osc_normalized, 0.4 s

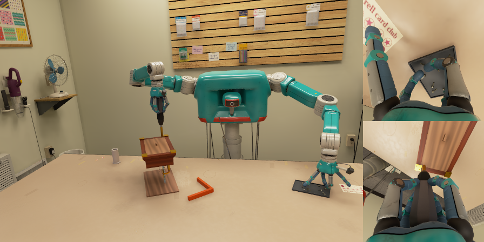R 401 -367 348, -2 0 -100, -17 -98 0, 25, tips 0 -19 122, 20 0 122, 0 19 123, -18 0 123. L 544 403 17, 0 0 -100, 100 2 0, 5, tips 0 10 110, 92 0 112, 0 -9 109, -88 0 116. Base. Camera 1654 -11 643, -95 -19 -27, -17 98 -7

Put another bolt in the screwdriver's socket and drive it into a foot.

[0.000, 0.000, -0.004, 0.000, 0.000, 0.000, 0.84, 0.000, 0.000, 0.000, 0.000, 0.000, 0.006, 0.000, 0.000, 0.000, 0.000, 0.000, 0.000, 0.003, 0.011, -0.080, -0.001, 0.004, 0.011, 0.86, 0.000, 0.000, 0.000, 0.000, 0.000, 0.000, 0.000, 0.000, 0.000, 0.000, 0.000, 0.000, 0.000, 0.000, 0.000]
